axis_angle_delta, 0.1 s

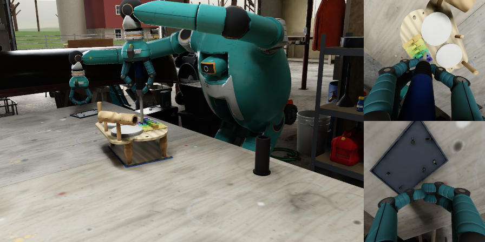R 516 -572 39, 0 -1 -100, 89 -45 1, 0, tips 0 -5 129, 12 3 130, -12 5 130. L 580 120 214, -5 1 -100, 69 -72 -4, 17, tips 0 18 145, 12 -18 146, -12 -15 147. Base. Camera 1105 1008 383, -59 -76 -26, -79 62 -3

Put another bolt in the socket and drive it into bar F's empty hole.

right position: 0.0 0.0 0.0; thumb: 0.0 0.1 -0.1; index: 0.0 0.0 -0.1; middle: 0.0 0.0 0.0
left position: -0.1 0.0 -0.1; rotation: -0.70 -0.10 -0.71 0.1; gripper: 0.2; thumb: 0.0 -2.6 -1.3; index: 0.0 2.7 -1.4; middle: 0.0 1.7 -0.7
base: 0.0 0.0 0.0
